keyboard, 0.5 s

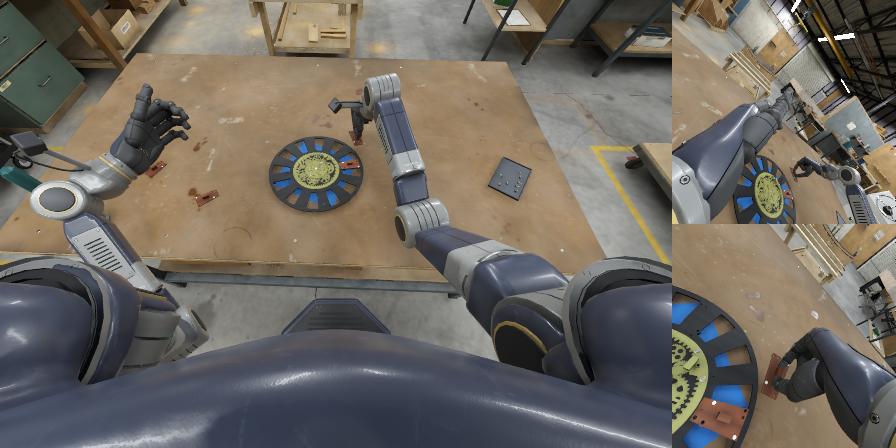R 69 525 589, 1 100 0, -17 0 98, 5, tips 15 33 124, 16 60 125, 6 45 63, -10 43 56, -22 42 51. L -299 316 377, 94 3 33, 33 5 -94, 0, tips 64 -96 80, 23 -80 104, 5 -84 111, -13 -78 105, -32 -69 91. Base. Head 0 64. Camera 1351, 0 90 44, 100 0 0

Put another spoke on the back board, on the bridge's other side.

R> a9 w5 q2 x5
